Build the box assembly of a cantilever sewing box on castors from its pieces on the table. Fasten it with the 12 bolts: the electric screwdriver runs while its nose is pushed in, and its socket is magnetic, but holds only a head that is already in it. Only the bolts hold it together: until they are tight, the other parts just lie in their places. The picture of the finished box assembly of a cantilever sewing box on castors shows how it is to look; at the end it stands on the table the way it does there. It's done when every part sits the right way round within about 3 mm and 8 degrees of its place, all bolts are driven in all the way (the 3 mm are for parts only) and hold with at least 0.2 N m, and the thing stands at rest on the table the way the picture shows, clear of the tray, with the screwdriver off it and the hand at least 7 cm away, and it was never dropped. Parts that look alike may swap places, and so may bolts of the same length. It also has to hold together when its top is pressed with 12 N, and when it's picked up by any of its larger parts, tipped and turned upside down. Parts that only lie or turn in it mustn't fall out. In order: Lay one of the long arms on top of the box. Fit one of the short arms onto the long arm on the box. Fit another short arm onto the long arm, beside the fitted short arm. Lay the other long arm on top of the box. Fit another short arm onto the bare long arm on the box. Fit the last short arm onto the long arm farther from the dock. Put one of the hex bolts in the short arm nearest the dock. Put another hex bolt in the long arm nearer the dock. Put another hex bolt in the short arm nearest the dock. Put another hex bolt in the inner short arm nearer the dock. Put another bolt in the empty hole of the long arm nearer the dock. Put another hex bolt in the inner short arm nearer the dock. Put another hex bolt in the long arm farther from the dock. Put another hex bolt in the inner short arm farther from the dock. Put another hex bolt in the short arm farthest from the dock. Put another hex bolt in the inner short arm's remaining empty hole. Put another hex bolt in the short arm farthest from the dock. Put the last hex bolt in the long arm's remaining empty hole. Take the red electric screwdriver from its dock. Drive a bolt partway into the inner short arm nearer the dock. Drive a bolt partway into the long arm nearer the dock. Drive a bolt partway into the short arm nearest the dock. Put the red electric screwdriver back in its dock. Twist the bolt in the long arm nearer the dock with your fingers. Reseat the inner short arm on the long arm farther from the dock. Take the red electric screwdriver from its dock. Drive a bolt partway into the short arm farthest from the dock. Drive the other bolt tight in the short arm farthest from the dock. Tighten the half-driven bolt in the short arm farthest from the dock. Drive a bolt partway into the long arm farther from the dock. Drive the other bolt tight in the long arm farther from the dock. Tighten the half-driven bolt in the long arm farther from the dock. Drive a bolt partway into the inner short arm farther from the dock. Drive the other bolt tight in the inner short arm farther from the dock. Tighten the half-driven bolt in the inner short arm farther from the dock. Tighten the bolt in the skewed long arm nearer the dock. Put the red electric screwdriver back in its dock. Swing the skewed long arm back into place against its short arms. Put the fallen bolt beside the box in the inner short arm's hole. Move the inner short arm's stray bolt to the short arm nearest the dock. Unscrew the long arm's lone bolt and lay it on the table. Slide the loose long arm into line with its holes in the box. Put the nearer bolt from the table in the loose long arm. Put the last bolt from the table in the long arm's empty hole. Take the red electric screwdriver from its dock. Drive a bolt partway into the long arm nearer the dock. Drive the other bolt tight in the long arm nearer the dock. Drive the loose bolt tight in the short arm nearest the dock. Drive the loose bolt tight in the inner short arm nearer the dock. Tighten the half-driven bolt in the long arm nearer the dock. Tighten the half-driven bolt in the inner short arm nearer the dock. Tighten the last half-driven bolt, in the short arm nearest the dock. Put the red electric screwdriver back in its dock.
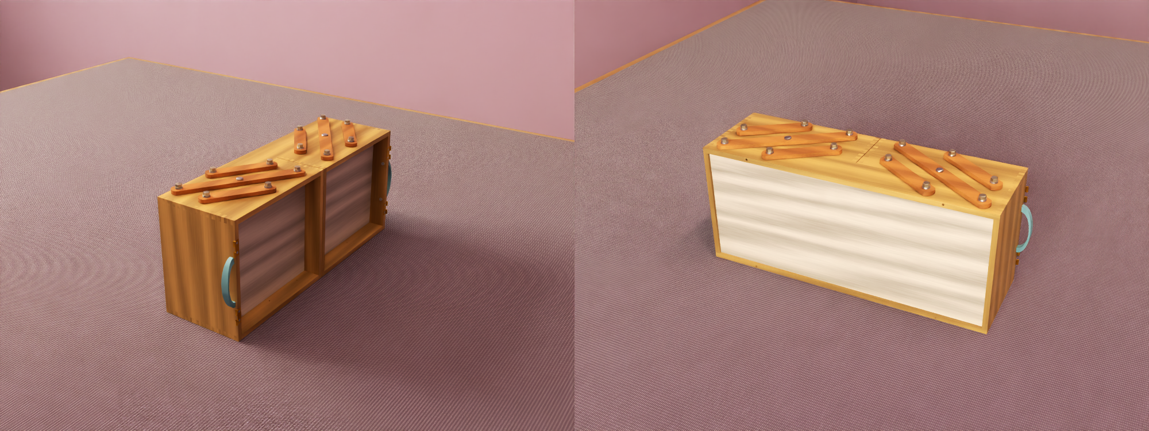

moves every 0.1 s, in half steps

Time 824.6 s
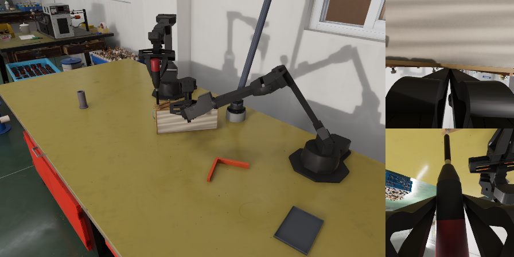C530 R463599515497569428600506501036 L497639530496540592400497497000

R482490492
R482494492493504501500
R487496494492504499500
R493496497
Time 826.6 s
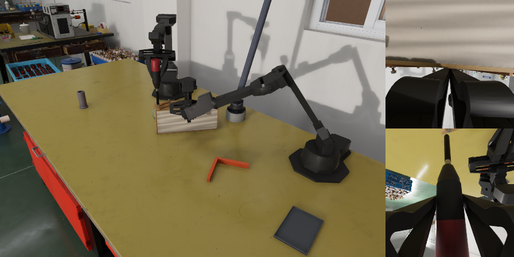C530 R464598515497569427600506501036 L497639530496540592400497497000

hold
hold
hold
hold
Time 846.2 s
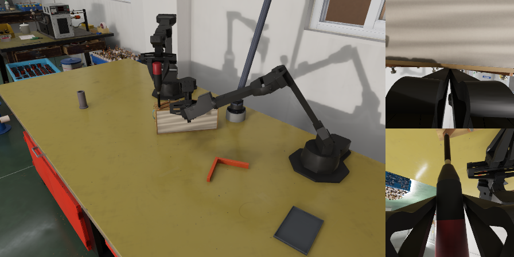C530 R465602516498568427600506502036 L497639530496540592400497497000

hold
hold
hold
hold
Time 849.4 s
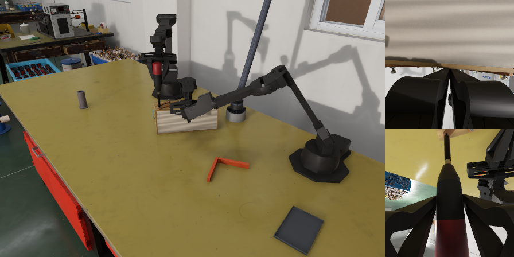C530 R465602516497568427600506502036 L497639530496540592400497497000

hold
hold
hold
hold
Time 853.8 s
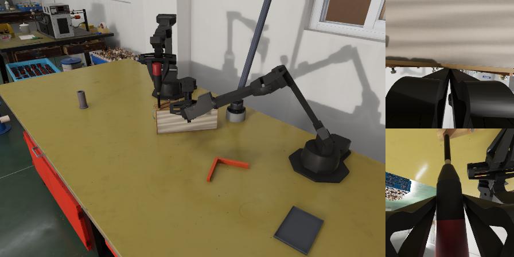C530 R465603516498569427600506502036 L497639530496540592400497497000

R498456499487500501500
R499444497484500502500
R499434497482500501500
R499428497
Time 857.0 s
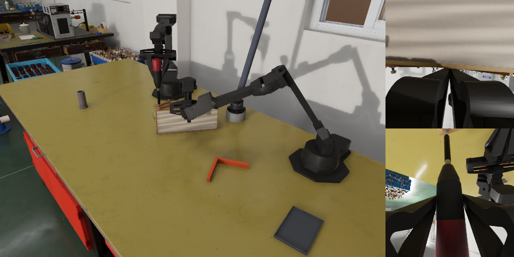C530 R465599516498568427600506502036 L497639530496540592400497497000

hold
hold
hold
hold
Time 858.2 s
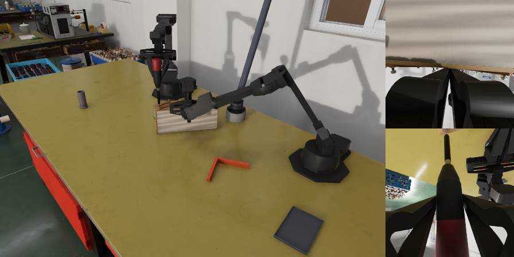C530 R465598516498568426600506502036 L497639530496540592400497497000

R488452527489504500500
R486456537492504499500
R484460541
R486464537492504499500
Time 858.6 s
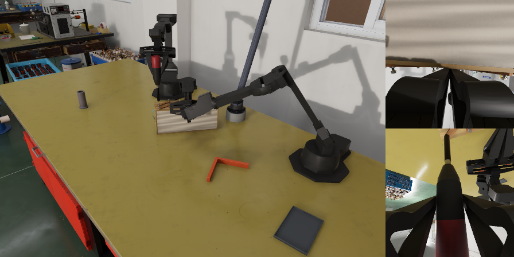C530 R464597520497568427600505501036 L497639530496540592400497497000

R490468528
R494472517
hold
R496470505
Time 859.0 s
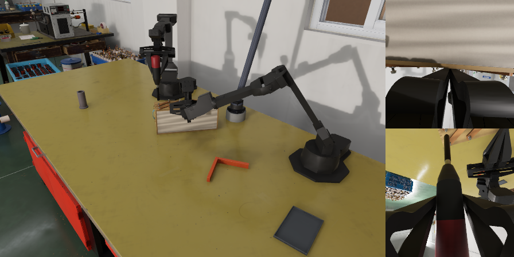C530 R463598523497569427600505500036 L497639530496540592400497497000

hold
hold
hold
hold
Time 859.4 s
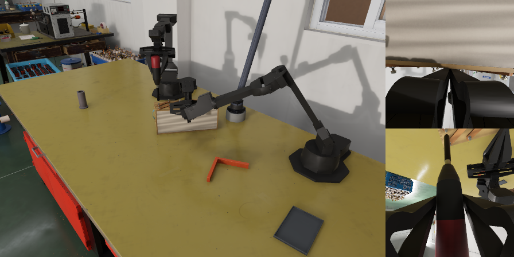C530 R463598523497569427600505500036 L497639530496540592400497497000

hold
hold
hold
hold
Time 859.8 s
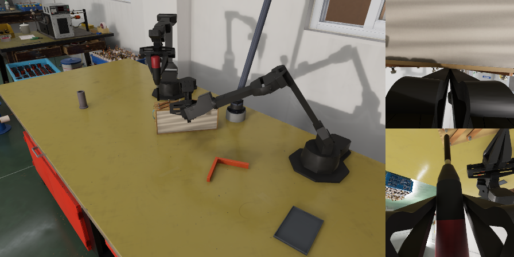C530 R463598523497569427600505500036 L497639530496540592400497497000

hold
hold
hold
hold
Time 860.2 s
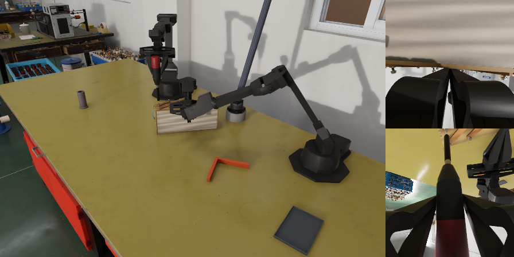C530 R463598523497569427600505500036 L497639530496540592400497497000

hold
hold
hold
hold
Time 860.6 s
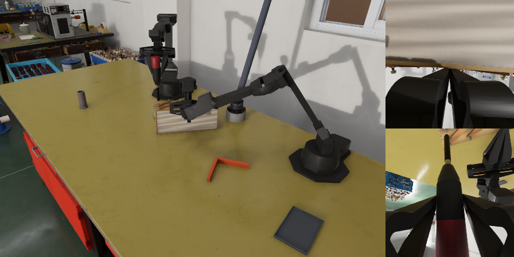C530 R463598523497569427600505500036 L497639530496540592400497497000

hold
hold
hold
hold
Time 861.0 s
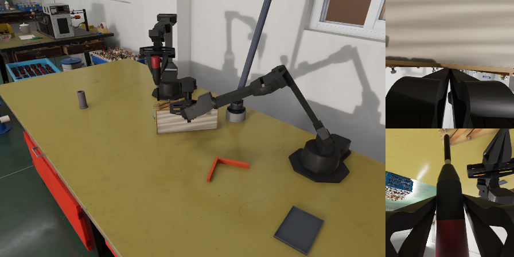C530 R463598523497569427600505500036 L497639530496540592400497497000

hold
hold
hold
R497464503
hold
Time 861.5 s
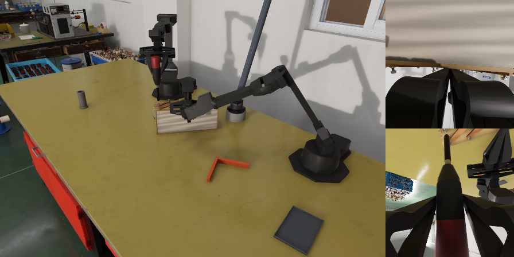C530 R463598523497569427600505500036 L497639530496540592400497497000

hold
hold
hold
hold
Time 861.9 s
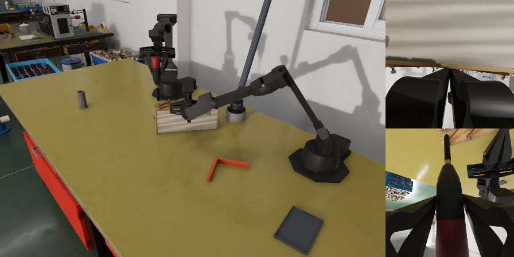C530 R463598523497569427600505500036 L497639530496540592400497497000

hold
hold
hold
hold
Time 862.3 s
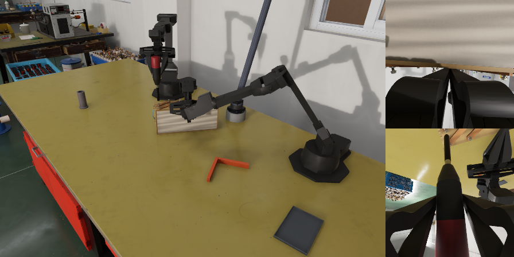C530 R463598523497569427600505500036 L497639530496540592400497497000

hold
hold
hold
hold
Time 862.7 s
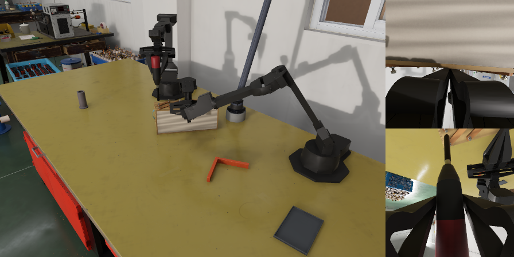C530 R463598523497569427600505500036 L497639530496540592400497497000

hold
hold
hold
hold
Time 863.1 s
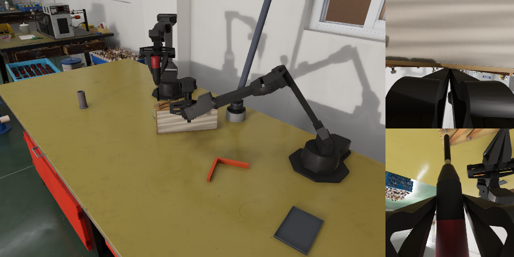C530 R463598523497569427600505500036 L497639530496540592400496497000

hold
hold
hold
R500464504
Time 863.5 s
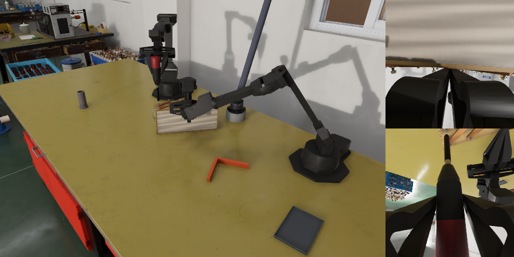C530 R463598523497569427600505500036 L497639530496540592400496497000

R506466507489500500500
R508468508
R508470506489498500500
R507470503
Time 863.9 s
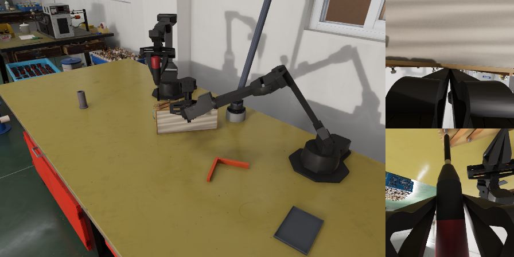C530 R463598524497569427600505500036 L497639530496540592400496497000

R505472502
R505472502
hold
R505470502
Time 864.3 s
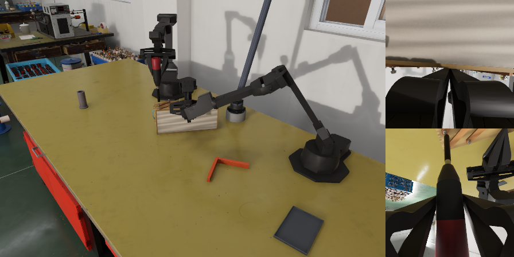C530 R463600524497569427600505500036 L497639530496540592400496497000

R505470502
R505472502
R504472502
hold
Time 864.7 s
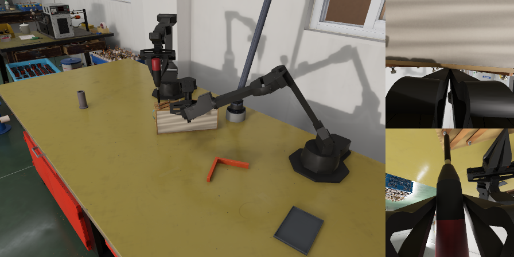C530 R463601524497569427600505500036 L497639530496540592400496497000

R504470500
R504470500
R506470501
hold
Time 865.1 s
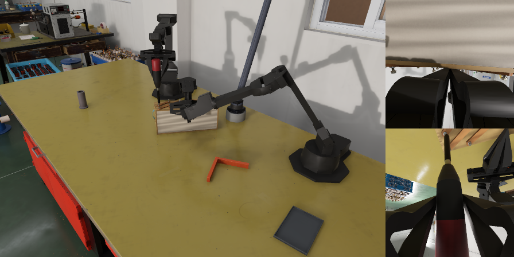C530 R463601524497569427600505500036 L497639530496540592400496497000

hold
hold
hold
hold
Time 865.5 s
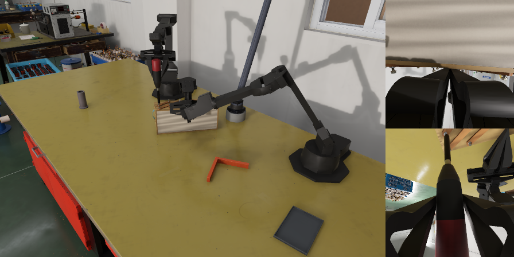C530 R463601524497568427600505500036 L497639530496540592400496497000

hold
hold
hold
R503470499
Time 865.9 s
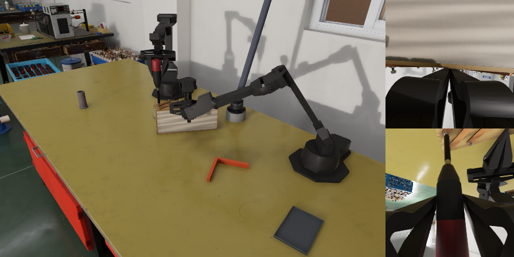C530 R463601524497568427600505500036 L497639530496540592400496497000

R499472493491500500500
R497476492493502501500
R494480495
R493480497494502499500
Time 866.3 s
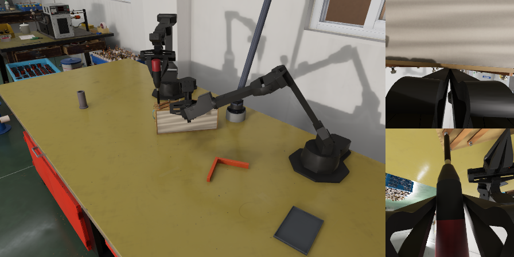C530 R463602524496568427600505500036 L497639530496540592400496497000

hold
R492476499
R490474502493502501500
R489472504
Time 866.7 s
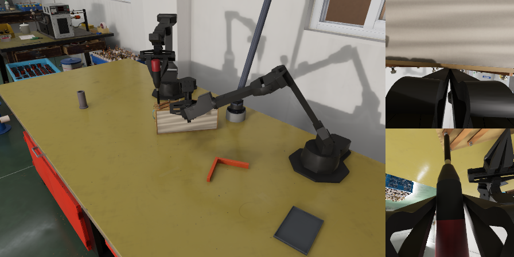C530 R463602524497569427600505500036 L497639530496540592400496497000

hold
R492472503
R490470502491502500500
hold
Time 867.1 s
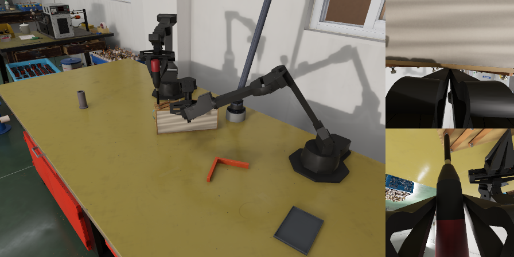C530 R462602524496569428600505500036 L497639530496540592400496497000

R490470502
R494474499
R502478496493500501500
R502480495
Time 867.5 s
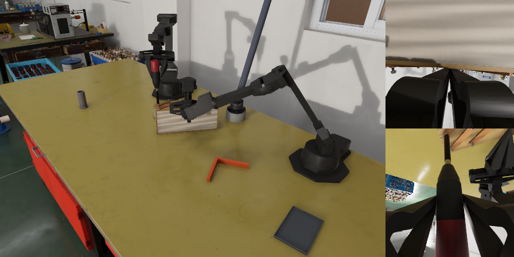C530 R462602524496569428600505499036 L497639530496540592400496497000

R500480496
R498480495
hold
R500480496
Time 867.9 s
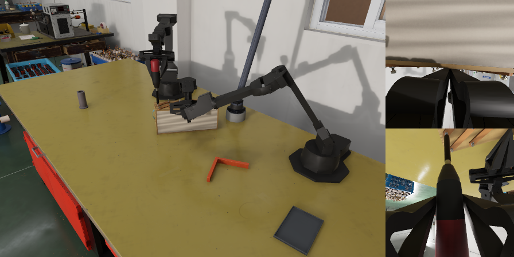C530 R462602524496569427600505499036 L497639530496540592400496497000

R504480495
R506480496494498499500
R509480495
hold
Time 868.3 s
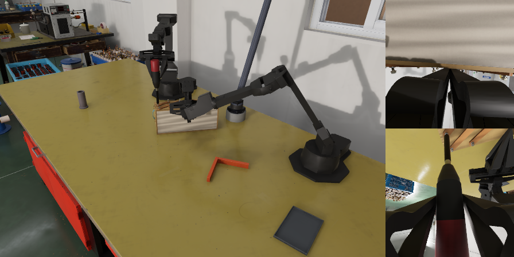C530 R462602524496568427600505499036 L497639530496540592400496497000

R508480497
R506480496
R502480496496500500500
R497480497
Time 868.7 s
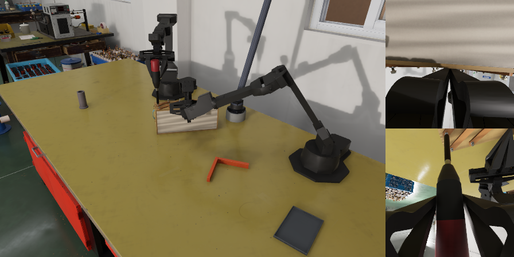C530 R462602524496568427600505500036 L497639530496540592400496497000

hold
hold
hold
hold
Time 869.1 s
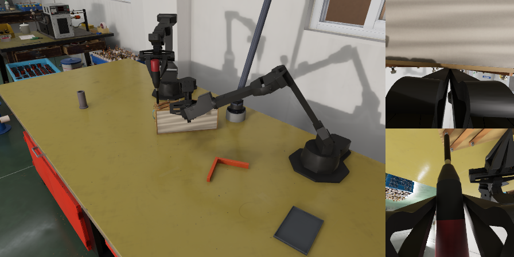C530 R462602524496569427600505500036 L497639530496540592400496497000

hold
hold
hold
hold
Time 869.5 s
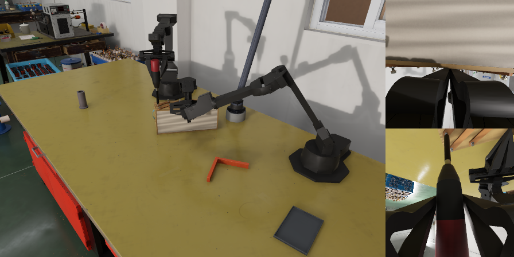C530 R462602524496569427600505500036 L497639530496540592400496497000

hold
hold
hold
hold
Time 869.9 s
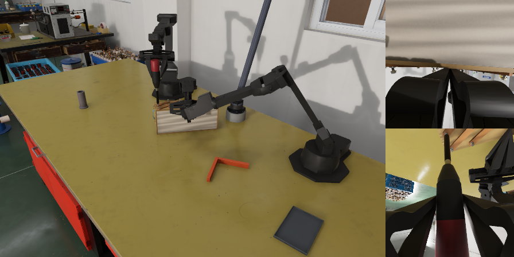C530 R462602524496569427600505500036 L497639530496540592400496497000

hold
hold
R503478499494500499500
R507474503491498500500
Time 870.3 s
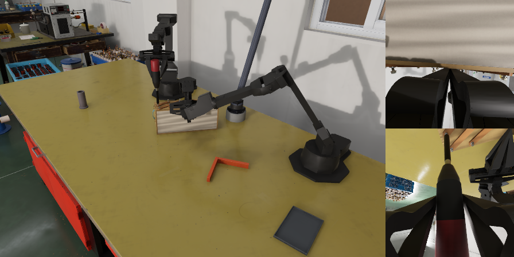C530 R462602524496569427600505500036 L497639530496540592400496497000

R509474504
hold
R510472502
hold
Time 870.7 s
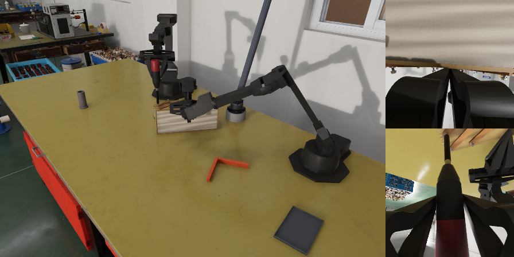C530 R462602524496568427600506500036 L497639530496540592400496497000

R506474501
R502478496494500499500
R504480495
R508480497496498498500
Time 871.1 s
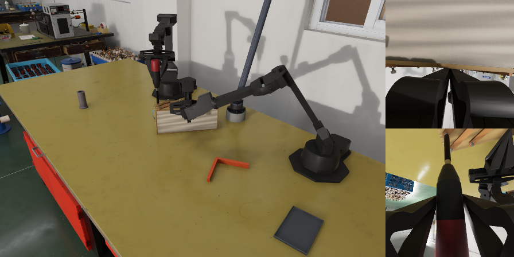C530 R462602524496568427600506500036 L497639530496540592400496497000

R507480499
R501476503494500499500
R497472503
hold
